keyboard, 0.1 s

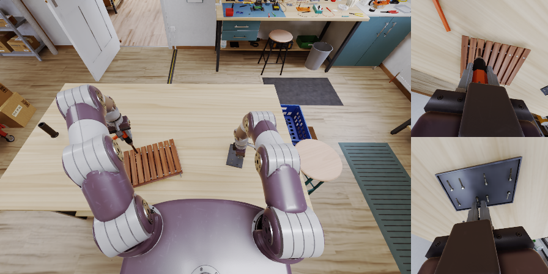R 213 924 476, 16 99 -4, 25 1 97, 8. L -402 737 490, 0 100 -1, 95 0 31, 31. Base. Camera 1713, 0 83 55, 100 0 0

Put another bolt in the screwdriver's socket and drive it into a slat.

R> f3 L> d1 x31
